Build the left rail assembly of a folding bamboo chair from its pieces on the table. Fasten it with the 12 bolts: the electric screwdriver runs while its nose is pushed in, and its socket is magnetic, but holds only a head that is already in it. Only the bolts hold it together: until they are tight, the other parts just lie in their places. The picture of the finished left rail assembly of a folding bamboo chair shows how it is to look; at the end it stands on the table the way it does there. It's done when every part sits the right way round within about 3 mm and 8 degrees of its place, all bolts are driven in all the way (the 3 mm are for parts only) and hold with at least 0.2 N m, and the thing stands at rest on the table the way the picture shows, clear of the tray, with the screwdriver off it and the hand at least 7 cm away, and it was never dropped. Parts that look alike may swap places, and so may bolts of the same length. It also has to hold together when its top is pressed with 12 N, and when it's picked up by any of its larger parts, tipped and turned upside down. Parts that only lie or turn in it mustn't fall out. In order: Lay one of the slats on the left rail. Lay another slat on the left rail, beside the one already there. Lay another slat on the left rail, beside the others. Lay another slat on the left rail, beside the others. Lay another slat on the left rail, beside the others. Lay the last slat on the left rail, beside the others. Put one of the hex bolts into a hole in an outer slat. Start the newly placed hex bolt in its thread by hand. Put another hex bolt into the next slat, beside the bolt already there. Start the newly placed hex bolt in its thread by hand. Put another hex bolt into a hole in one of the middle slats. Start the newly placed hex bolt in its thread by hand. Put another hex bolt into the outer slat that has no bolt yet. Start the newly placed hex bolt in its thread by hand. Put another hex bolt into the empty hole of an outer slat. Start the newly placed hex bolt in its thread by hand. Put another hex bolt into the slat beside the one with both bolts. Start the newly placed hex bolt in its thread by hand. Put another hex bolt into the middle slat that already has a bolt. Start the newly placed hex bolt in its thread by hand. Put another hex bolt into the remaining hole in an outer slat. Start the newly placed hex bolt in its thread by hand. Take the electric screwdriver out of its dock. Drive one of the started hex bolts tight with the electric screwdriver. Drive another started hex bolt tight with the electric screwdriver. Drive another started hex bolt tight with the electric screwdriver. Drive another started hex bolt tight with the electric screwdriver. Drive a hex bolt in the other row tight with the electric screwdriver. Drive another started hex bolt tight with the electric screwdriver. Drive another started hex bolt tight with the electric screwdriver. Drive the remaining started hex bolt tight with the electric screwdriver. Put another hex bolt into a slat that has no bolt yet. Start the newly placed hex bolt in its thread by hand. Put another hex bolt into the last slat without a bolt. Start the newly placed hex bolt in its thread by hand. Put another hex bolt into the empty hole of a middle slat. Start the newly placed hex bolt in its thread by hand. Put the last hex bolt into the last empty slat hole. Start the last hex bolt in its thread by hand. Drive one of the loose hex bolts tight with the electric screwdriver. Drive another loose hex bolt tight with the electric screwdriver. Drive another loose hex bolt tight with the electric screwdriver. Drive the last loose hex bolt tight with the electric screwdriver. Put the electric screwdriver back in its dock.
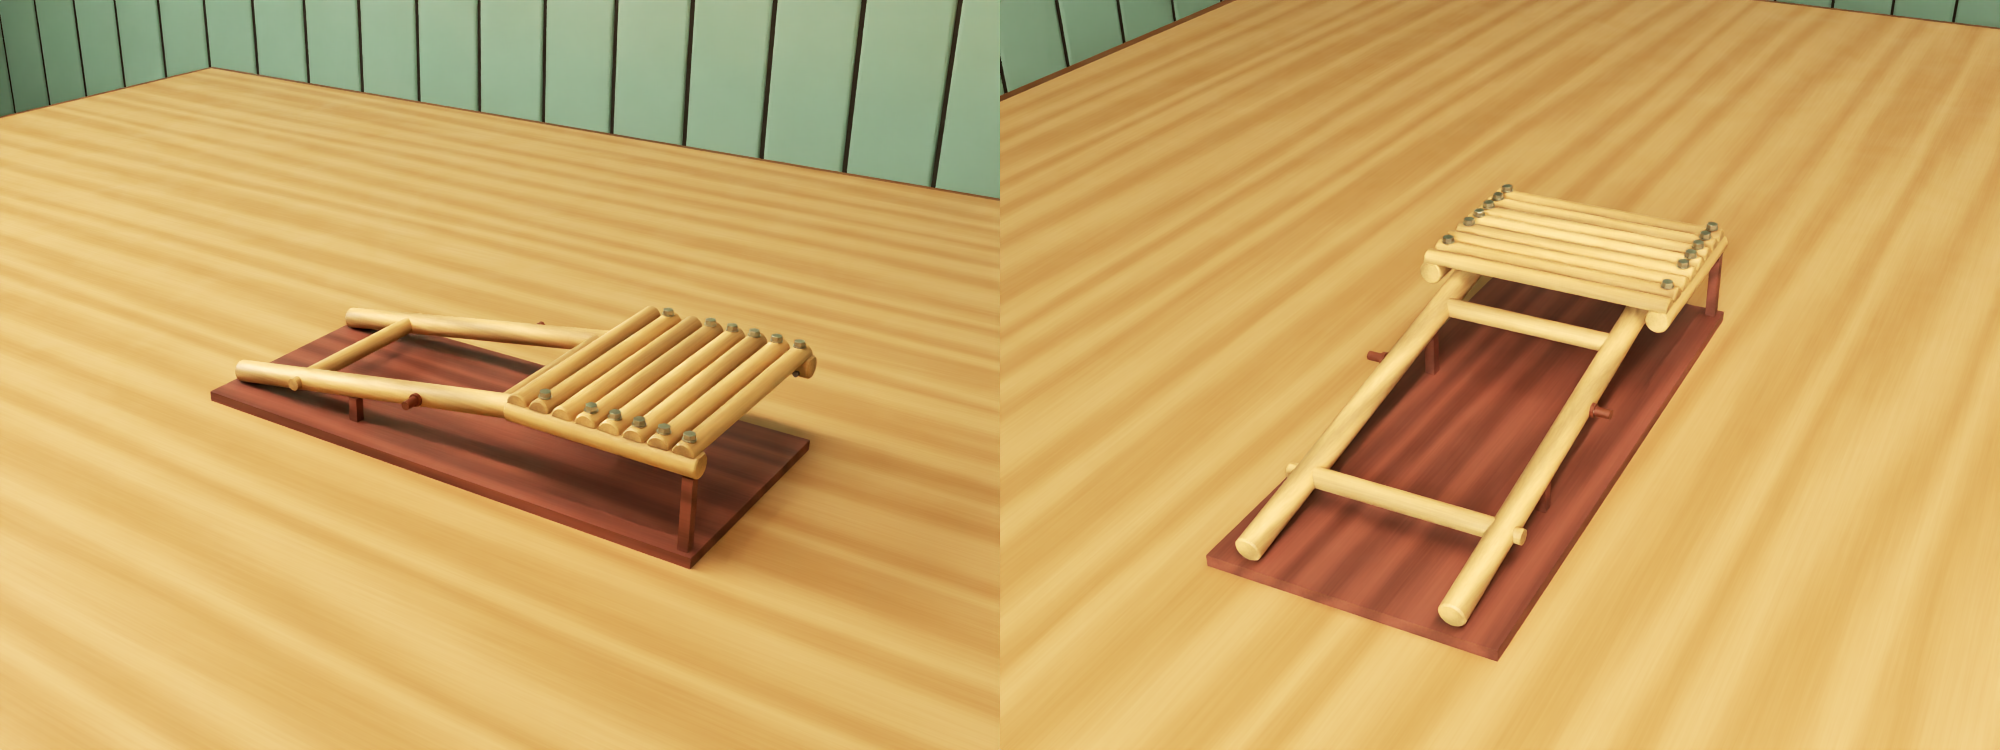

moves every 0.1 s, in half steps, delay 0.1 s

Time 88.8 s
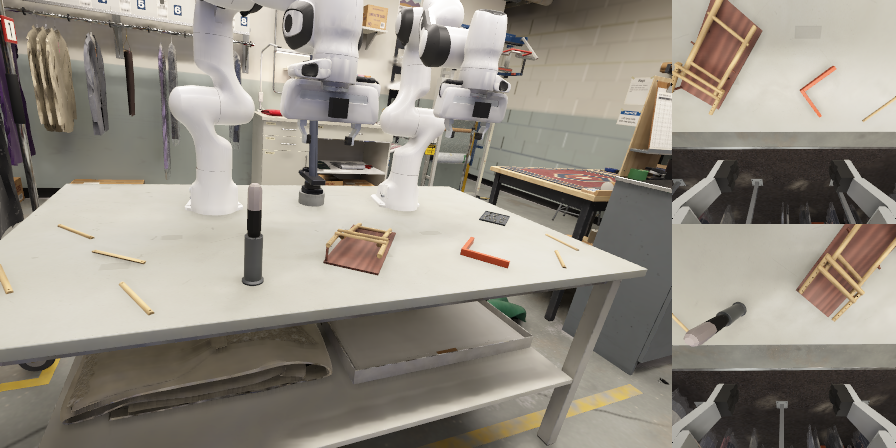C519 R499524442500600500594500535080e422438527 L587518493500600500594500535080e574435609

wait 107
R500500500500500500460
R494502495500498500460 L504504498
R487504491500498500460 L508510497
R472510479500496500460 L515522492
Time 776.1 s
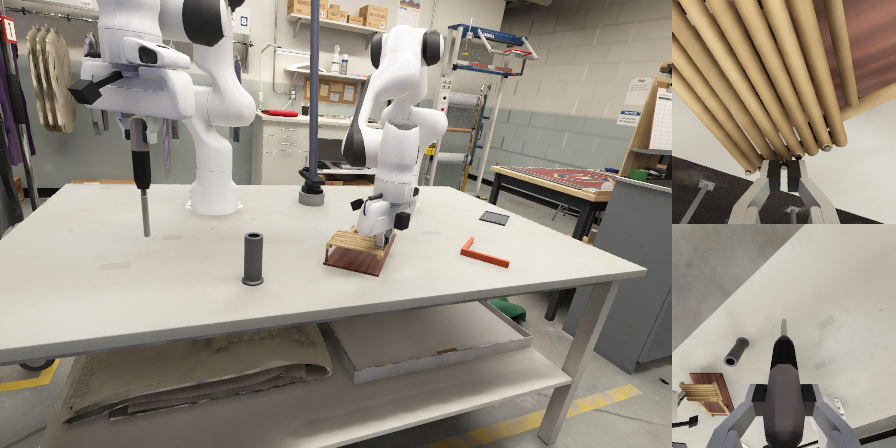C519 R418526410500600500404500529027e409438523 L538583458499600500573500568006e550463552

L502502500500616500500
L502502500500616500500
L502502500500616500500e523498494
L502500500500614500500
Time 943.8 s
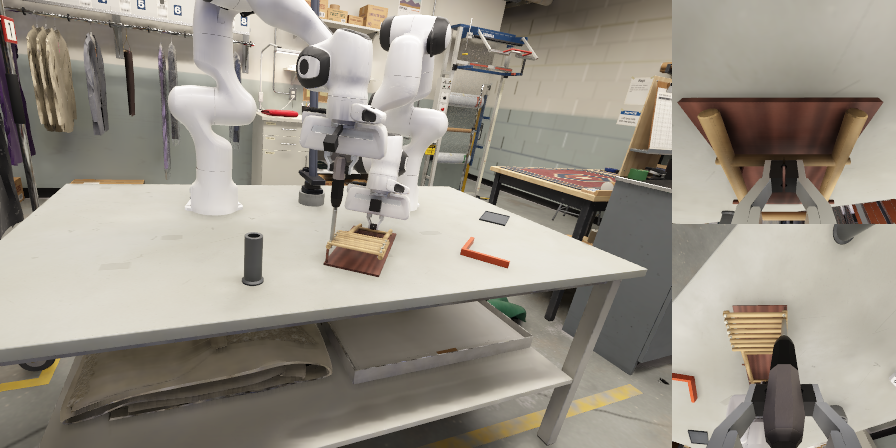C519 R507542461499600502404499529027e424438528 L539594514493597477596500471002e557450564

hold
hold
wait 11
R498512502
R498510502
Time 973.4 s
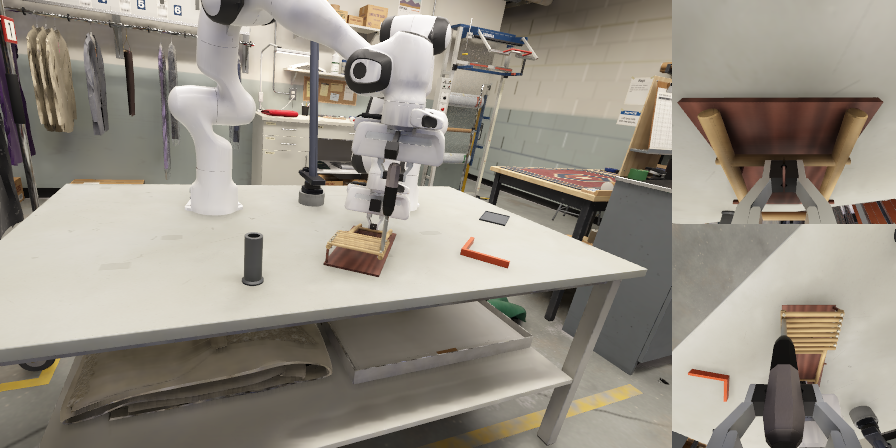C519 R537541452500600501404500529027e438451508 L539594514493597477596500471002e557450564

R500490504
R500480504
R500468502
R496462498 L500510502
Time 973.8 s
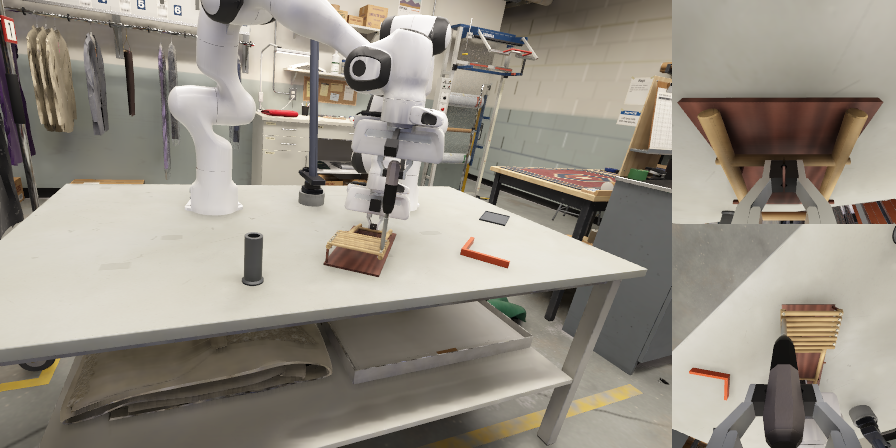C519 R537539453500600501404500529027e438450508 L539594514493597477596500471002e557450564

R490462495500504500500
R477462491500508500500 L500506502
R461462488500514500500 L502500502
R444464482500520500500 L502492504
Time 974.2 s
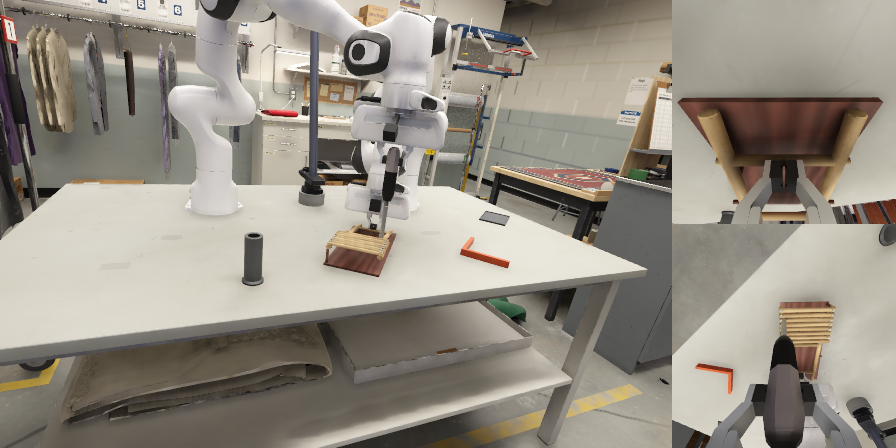C519 R534532452500600502405500532027e435448511 L539594514493597477596500471002e557450564

R428472476502524500500 L501478508
R415480471502528500500 L505466511
R407488468500532500500 L515458510502500500500
R405490468500534500500 L531456507
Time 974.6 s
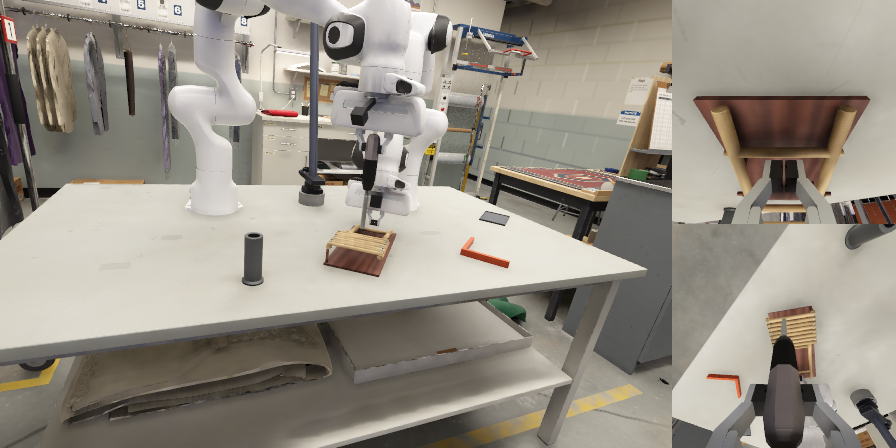C519 R520526447501600502412500547027e429443517 L539590515493597477596500471002e558447569

R403488469502534500500 L550458501504500498500
R408484472502530500500 L561464495
R420484477500526502500 L562472485504500498500
R434486481500522502500 L562482481506500499500
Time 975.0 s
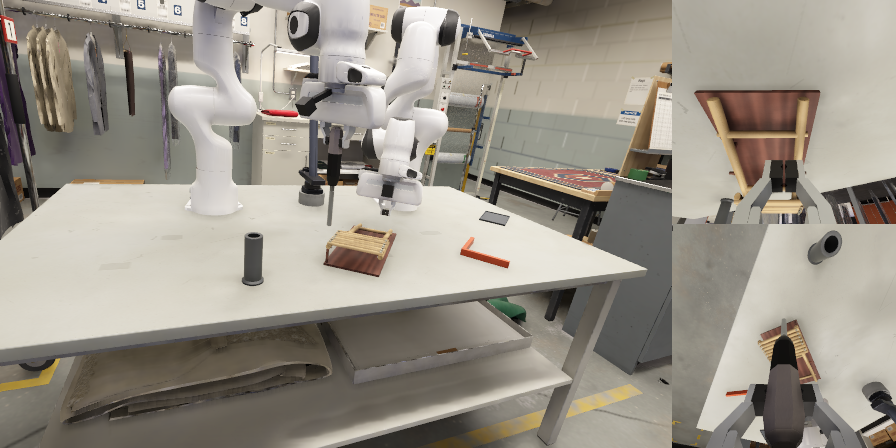C519 R500524440503600502426500567027e422439525 L548582516493598479596500471002e568441579

R432486481500524500500 L567484475506500499500
R416486477502528500500 L580478470506498499500
R405486472500530500500 L594474466506498499500
R406492472500530500500 L598474466506498499500
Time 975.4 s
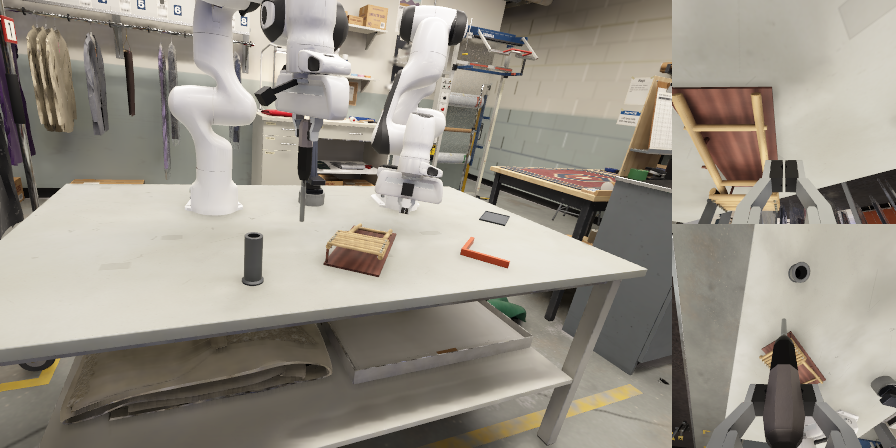C519 R485521436503600502439500580027e418437530 L563578511494598483596501470002e574439583

R418500475500528500500 L600478469506498497500
R435508483502522500500 L602476469506500497500
R453514487500516502500 L606476469506500497500
R473518493500510502500 L604476469506498497500
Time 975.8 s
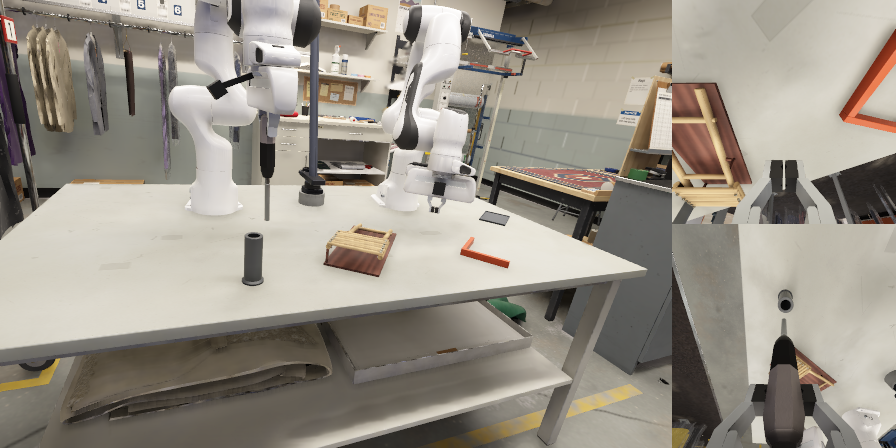C519 R468521430504600502456500590027e415436533 L583573505495599488596501470002e578438585

R485518494 L602480471508498497500
R494514497 L600478471506498497500
R498510498 L598476468506498497500
L596476466506500497500
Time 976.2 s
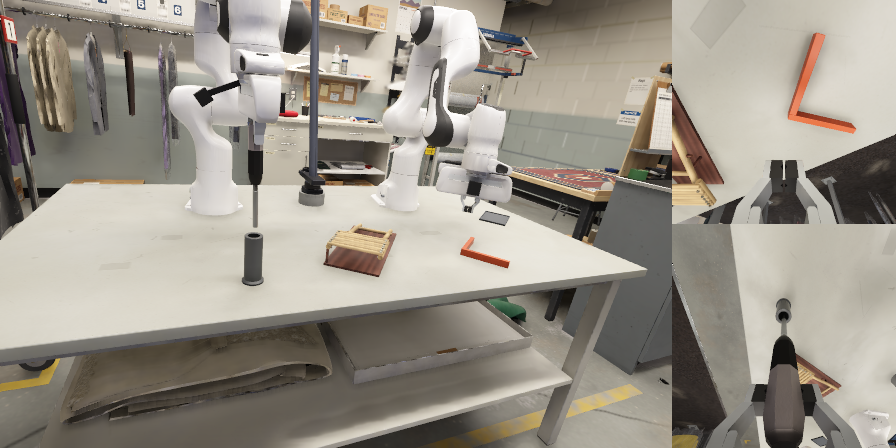C519 R464525429503600502460499592027e415436532 L605568499497600493596501471002e583439584

L596478466506500497500
L592478466506500497500
L586480467506498499540
L573484472504500498540
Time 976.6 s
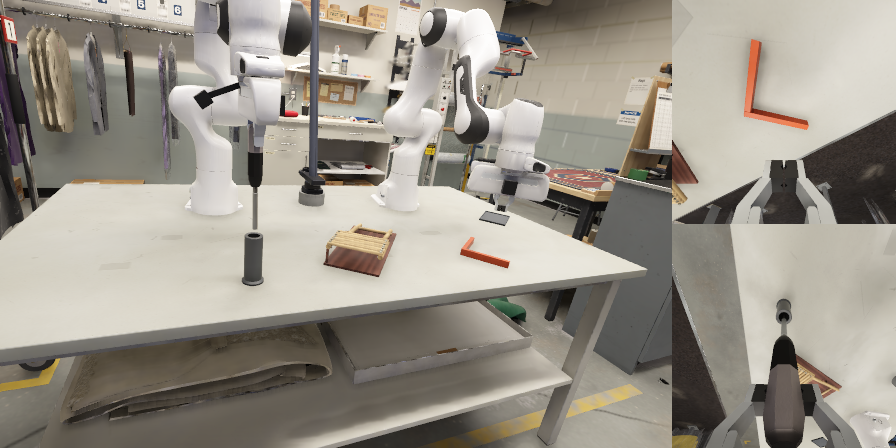C519 R464525429503600502460500592027e415437531 L625564492498600498596501471002e590441579

L558488480502500498540
L538492488502500498537
L523496494
L510500497
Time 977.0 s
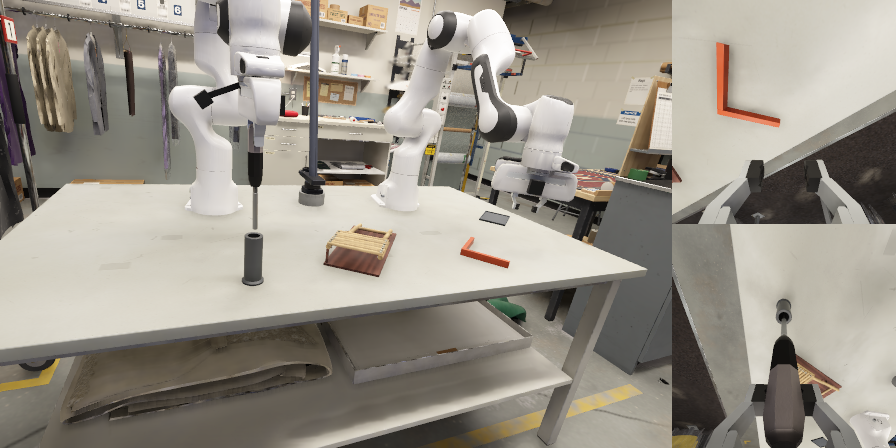C519 R464525429503600502460500592027e415437531 L638561488499600501596502471042e594444576

hold
hold
hold
hold
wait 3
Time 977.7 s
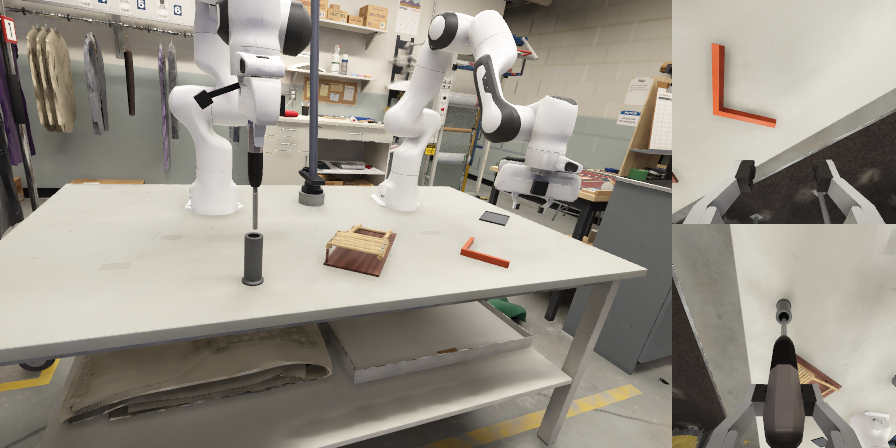C519 R464525429503600502460500592027e415437531 L639561488499600501596501471050e595444575

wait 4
R500500500
R500504500
R500512502
R500520502
R502532500
R502542498
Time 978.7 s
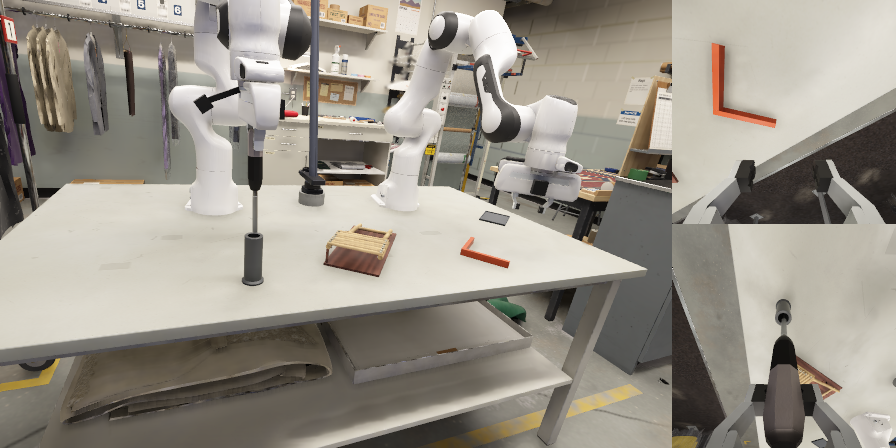C519 R464528429503600502460499592027e415437531 L639561488499600501596501471050e595444575

R502552500
R500556500
R500556500
R500556500
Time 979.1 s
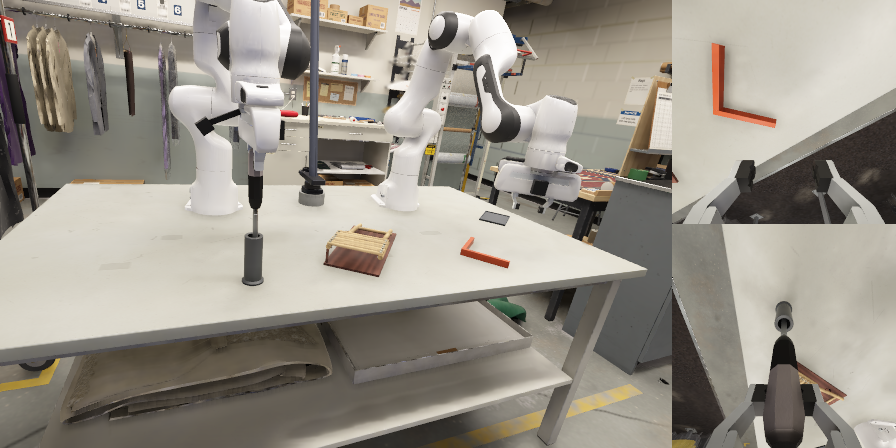C519 R464538429503600502460499592027e416438526 L639561488499600501596501471050e595444575

R500548500
R500540500
R500526498
R498516498
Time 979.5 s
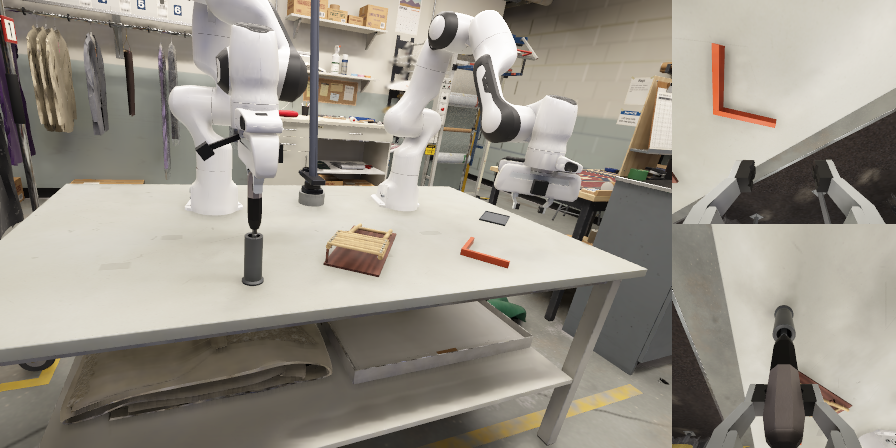C519 R464549429503600502461499592027e417439520 L639561488499600501596501471050e595444575

R500508500
R500506502
R502502500
hold
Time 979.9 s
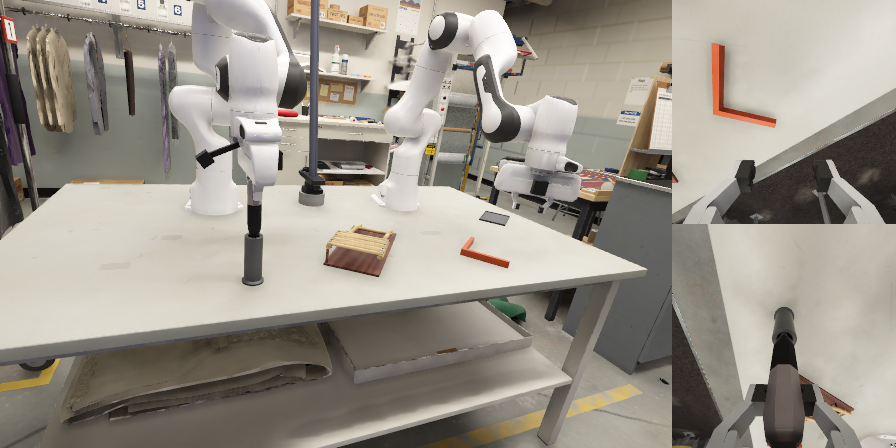C519 R464552429503600502461499592027e417440519 L639561488499600501596501471050e595444575

hold
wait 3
R500500502
R500502502
R500502502
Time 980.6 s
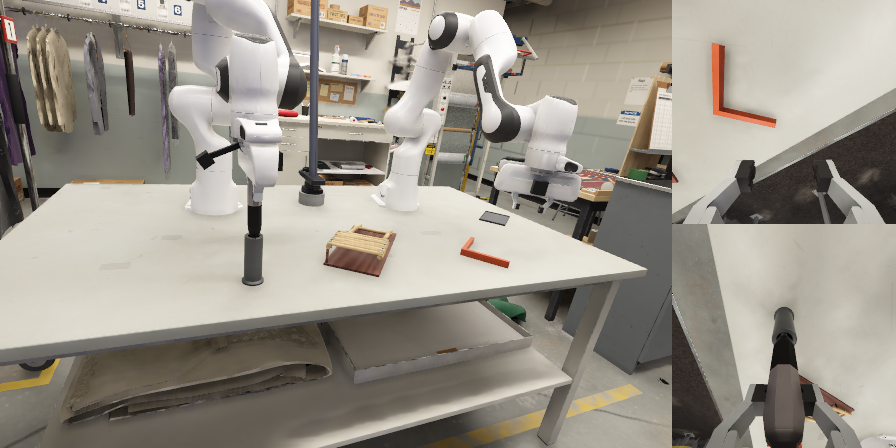C519 R464552429503600502460499592027e417440518 L639561488499600501596501471050e595444575

R500504500
R498504500
R498504502
R498504502
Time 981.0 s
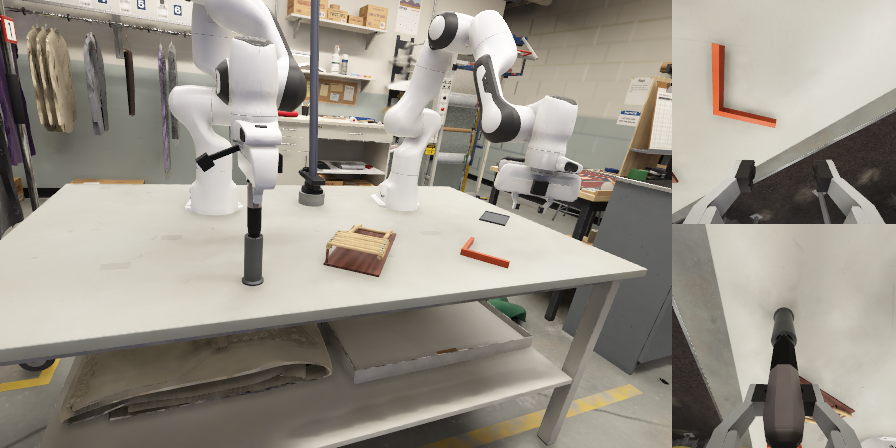C519 R464553429503600502460499592027e418440518 L639561488499600501596501471050e595444575

R500506500
R500506500
R502504500
R502504500
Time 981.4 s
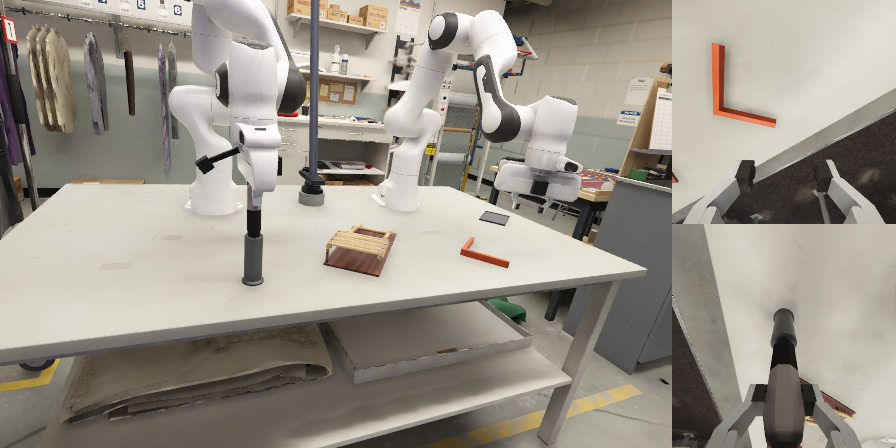C519 R464555429503600501461500592027e418440517 L639561488499600501596501471050e595444575

R500504500
R500504502
hold
hold
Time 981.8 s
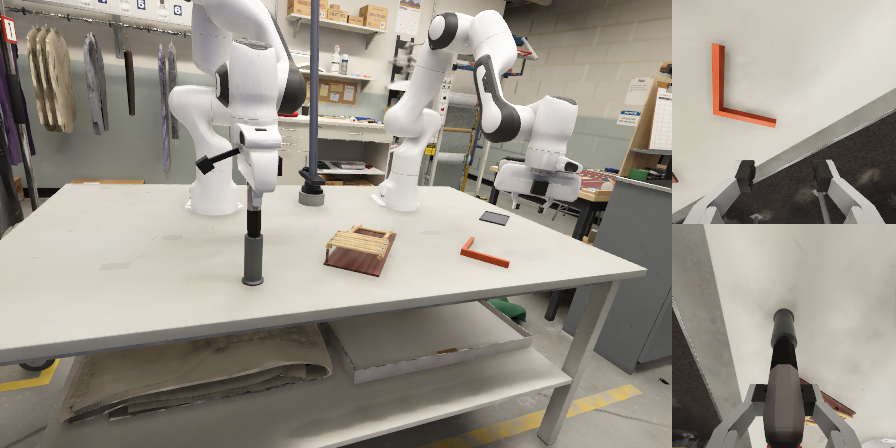C519 R464555429503600501461500592027e418440517 L639561488499600501596501471050e595444575

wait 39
R500506500500500498523
R502504502
R502502502
R500496500
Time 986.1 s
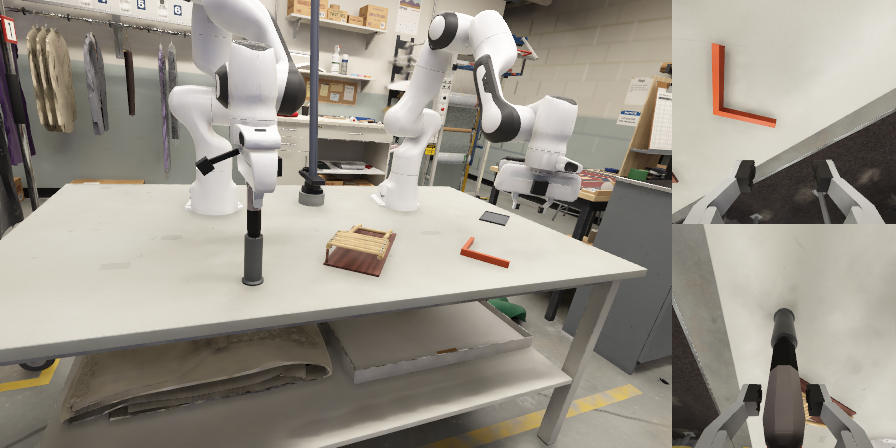C519 R464555429503600501461500592046e418440517 L639561488499600501596501471050e595444575

hold
hold
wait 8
R500498500
R502494502
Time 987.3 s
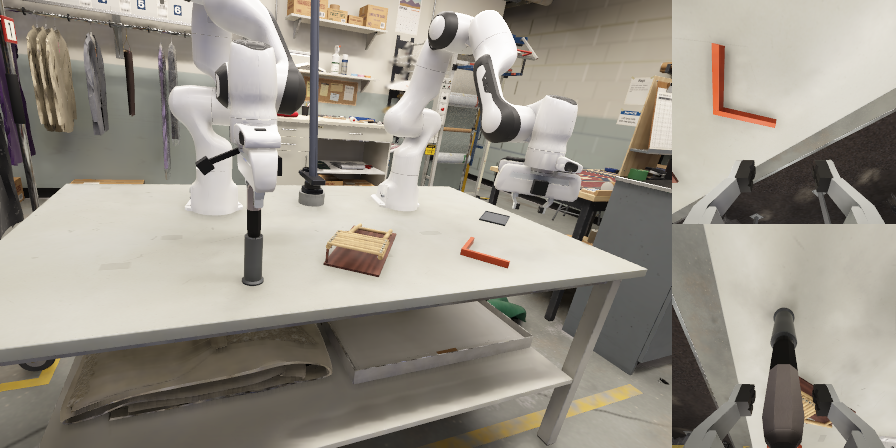C519 R464555429503600501460500592050e418440517 L639561488499600501596501471050e595444575

R502482500
R502468500
R500452498
R498442498
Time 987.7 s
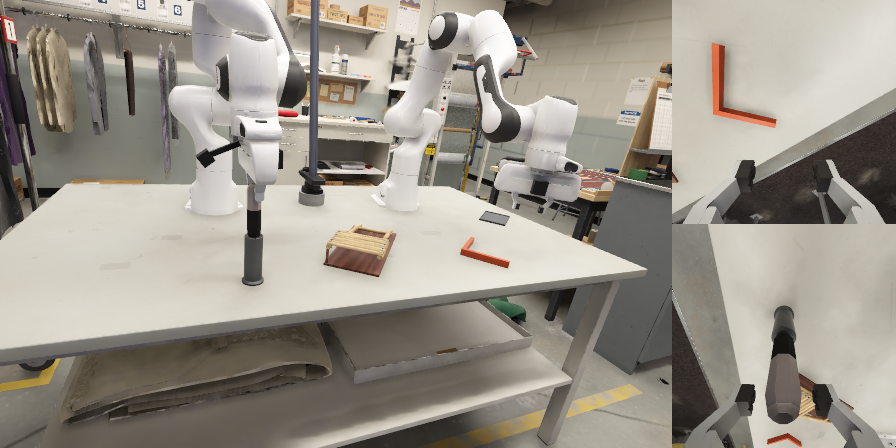C519 R464550429503600501460500592050e417440519 L639561488499600501596501471050e595444575

R498436500
R498436500
R498448500
R500466500
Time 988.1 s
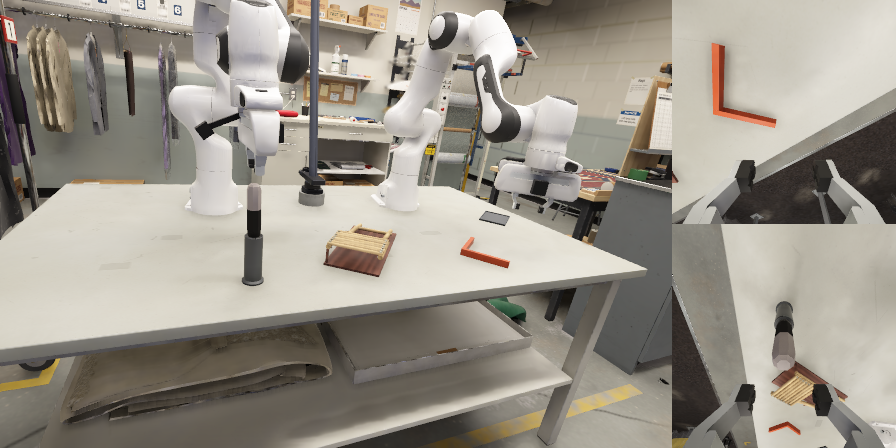C519 R464537429504600501460500592050e416438526 L639561488499600501596501471050e595444575

R500484500
hold
R500500500
hold
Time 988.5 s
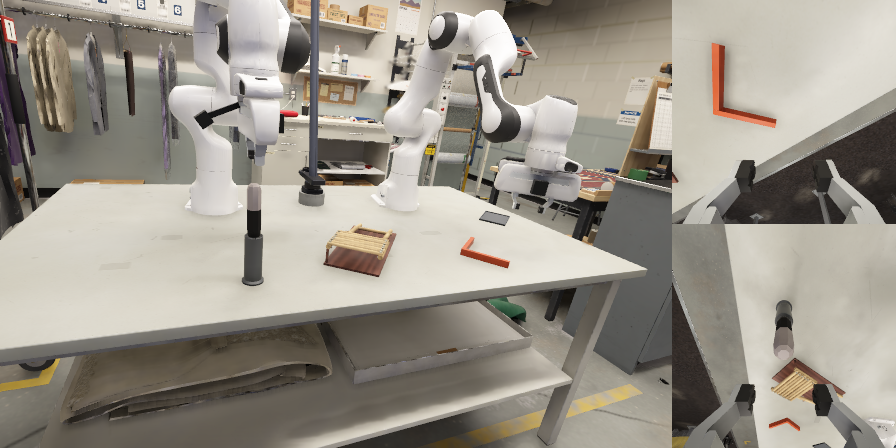C519 R464534429504600501460500592050e416437528 L639561488499600501596501471050e595444575

hold
hold
hold
hold
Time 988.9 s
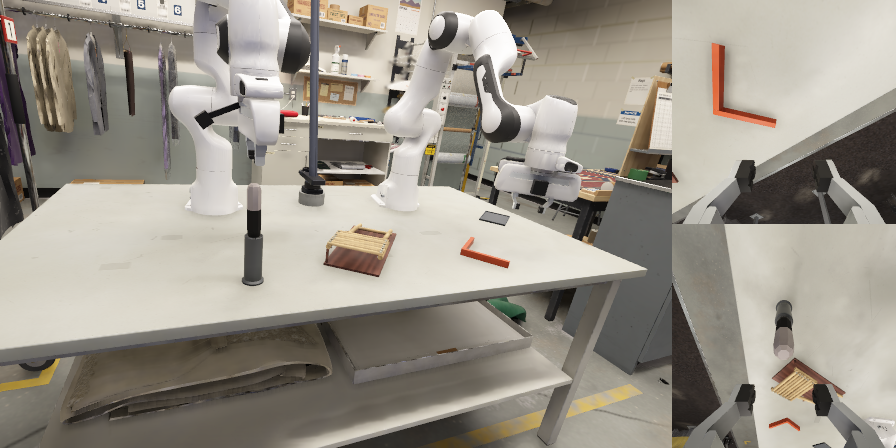C519 R464534429504600501460500592050e416437528 L639561488499600501596501471050e595444575

hold
hold
hold
hold
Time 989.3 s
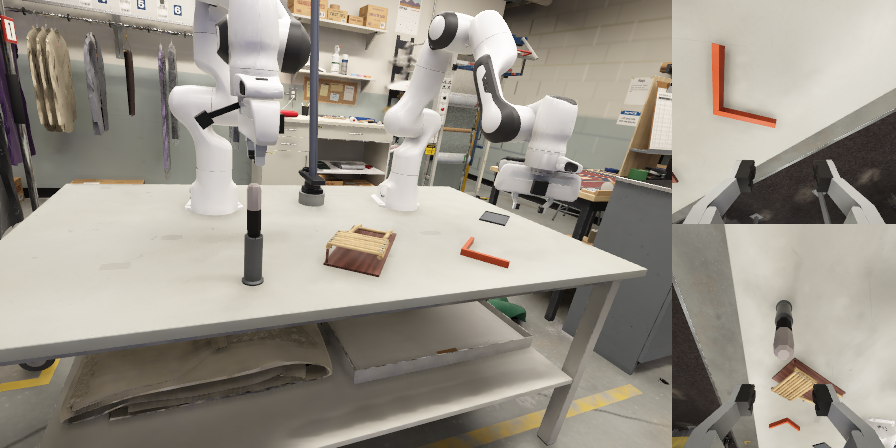C519 R464534429504600501460500592050e416437528 L639561488499600501596501471050e595444575

done
